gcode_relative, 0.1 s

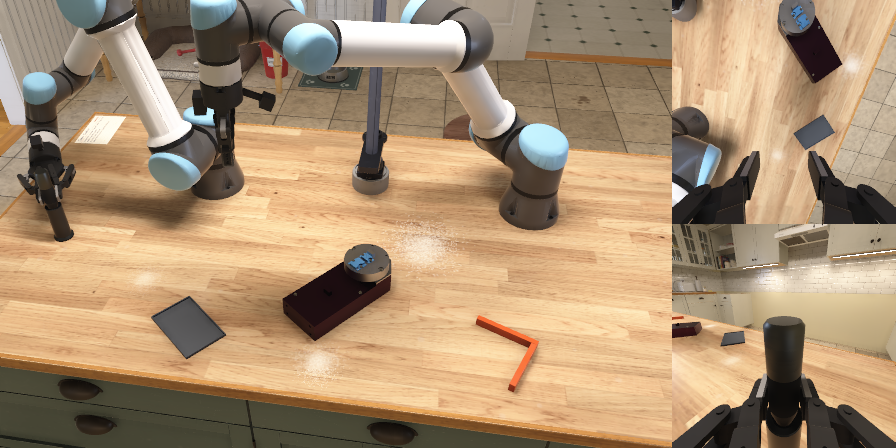R 327 -736 128, 86 49 -18, 49 -87 0, 30. L 419 -237 363, 0 -3 -100, 97 26 -1, 52. Camera 1408 142 1025, -76 -13 -64, -16 99 -1

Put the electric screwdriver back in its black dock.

T1 G91 G1 X0.1 Y-0.1 Z-1.1 A0.0 B0.0 C0.0 S0.0
